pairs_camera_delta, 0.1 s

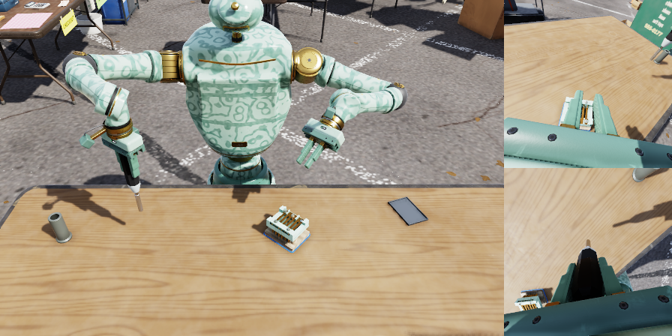R -330 4 1041, 0 77 63, -81 -37 45, 33. L 150 -18 1095, -58 80 -13, -72 -44 54, 18. Base. Camera 1695, 0 -78 -63

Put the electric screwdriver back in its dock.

R: position x=-52 y=+0 z=-1 rotation rx=+0.0 ry=-0.1 rz=+0.2 grip=-33 | L: position x=+0 y=+0 z=+0 rotation rx=+0.0 ry=-0.1 rz=+0.0
